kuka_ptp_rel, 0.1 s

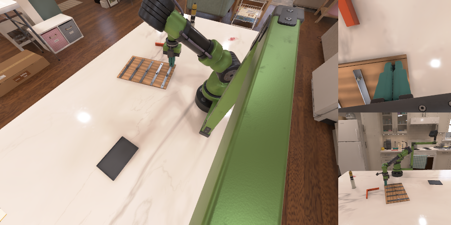R joints -36 53 -74 125 46 68 162, 308 -134 24, 0 -1 -100, -97 -23 0, 5. Camera 12 442 530, 24 -44 -87, -88 -48 0

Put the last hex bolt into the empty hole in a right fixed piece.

GRIP(13.3)
